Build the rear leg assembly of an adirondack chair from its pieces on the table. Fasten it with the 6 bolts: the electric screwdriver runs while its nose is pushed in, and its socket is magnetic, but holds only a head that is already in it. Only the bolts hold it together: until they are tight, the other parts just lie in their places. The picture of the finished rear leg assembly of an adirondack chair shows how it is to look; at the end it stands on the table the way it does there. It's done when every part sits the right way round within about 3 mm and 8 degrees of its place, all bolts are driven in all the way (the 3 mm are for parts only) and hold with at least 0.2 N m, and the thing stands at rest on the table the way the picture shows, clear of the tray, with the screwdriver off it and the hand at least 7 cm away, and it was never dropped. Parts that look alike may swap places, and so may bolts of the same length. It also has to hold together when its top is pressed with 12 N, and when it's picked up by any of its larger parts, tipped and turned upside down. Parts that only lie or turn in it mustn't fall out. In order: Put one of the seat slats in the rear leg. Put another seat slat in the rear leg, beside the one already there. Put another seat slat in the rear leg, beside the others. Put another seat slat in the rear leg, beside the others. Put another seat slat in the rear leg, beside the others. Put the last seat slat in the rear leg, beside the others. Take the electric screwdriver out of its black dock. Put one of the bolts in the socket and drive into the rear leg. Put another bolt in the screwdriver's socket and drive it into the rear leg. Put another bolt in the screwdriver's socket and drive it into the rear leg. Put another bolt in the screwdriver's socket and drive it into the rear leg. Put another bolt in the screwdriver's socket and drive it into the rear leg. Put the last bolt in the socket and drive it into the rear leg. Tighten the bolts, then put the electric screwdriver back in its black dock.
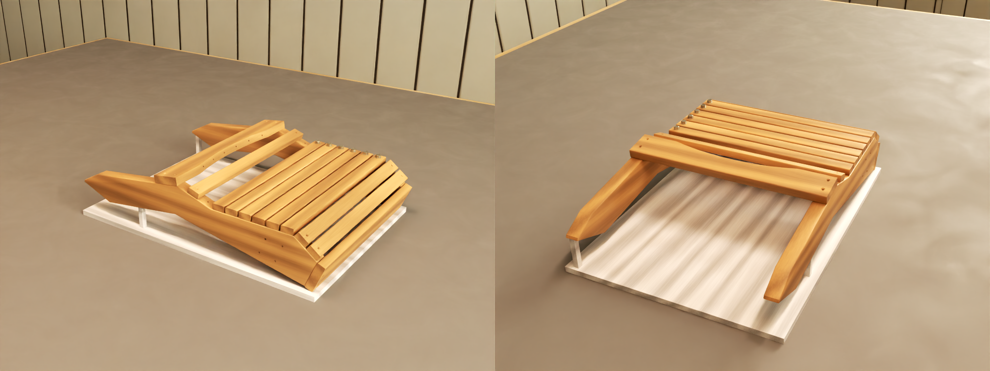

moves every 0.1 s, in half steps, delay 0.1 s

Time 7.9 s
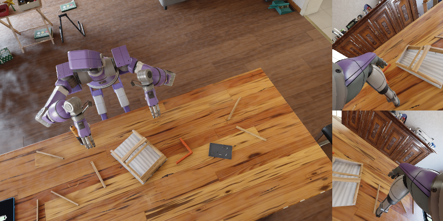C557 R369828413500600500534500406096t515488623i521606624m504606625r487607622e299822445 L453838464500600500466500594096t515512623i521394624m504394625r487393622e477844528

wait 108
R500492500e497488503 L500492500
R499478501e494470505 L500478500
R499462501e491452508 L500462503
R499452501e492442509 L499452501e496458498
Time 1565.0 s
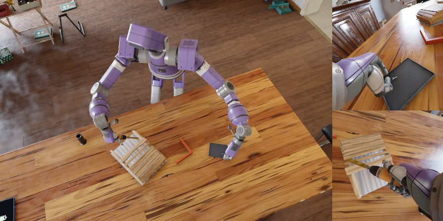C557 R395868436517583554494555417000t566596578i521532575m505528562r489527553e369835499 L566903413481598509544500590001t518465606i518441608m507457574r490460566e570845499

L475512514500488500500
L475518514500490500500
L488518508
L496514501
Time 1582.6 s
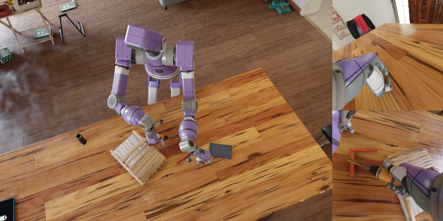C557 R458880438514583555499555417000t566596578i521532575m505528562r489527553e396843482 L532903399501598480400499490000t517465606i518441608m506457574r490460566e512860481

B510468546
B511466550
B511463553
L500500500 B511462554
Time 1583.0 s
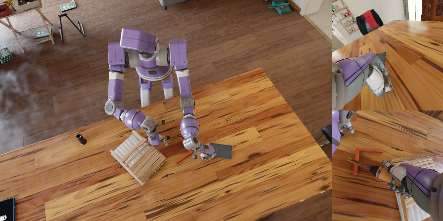C557 R461881436506583556510555417000t566596578i521532575m505528562r489527553e393843471 L539903407504598480403500477000t517465606i518441608m506457574r490460566e508860486

B512462555
B512463554
B511464553
B510467548
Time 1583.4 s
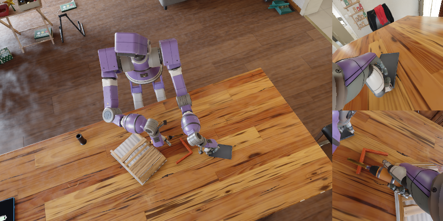C557 R464881433496582556525555421000t566596578i521532575m505528562r489527553e391843455 L547903419508598481408500460000t517465606i518441608m506457574r490460566e502860491

B509470543
B508474538
B507478533
B505483526
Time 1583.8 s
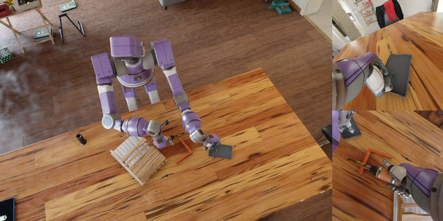C557 R467881432490582556534555424000t566596578i521532575m505528562r489527553e392843445 L551903427510598482413500450000t517465606i518441608m506457574r490460566e498860494

B503489516
B501494509
hold
hold
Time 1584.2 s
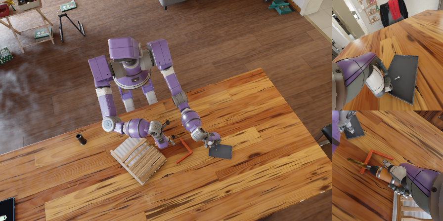C557 R468881432488583555536555425000t566596578i521532575m505528562r489527553e393843442 L551903429510598483415500447000t517465606i518441608m506457574r490460566e497860495

hold
hold
hold
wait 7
R499514499e495498497 L499500499
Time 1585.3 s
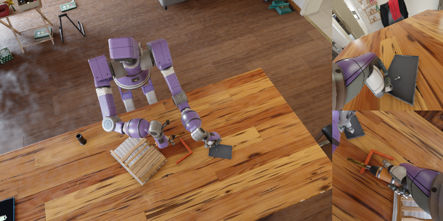C557 R468881432488583555536555425000t566596578i521532575m505528562r489527553e393843442 L552903429510598483415500447000t517465606i518441608m506457574r490460566e497860495

R496542498e487500498 L495500497
R495550497 L493500495
R496528498
hold
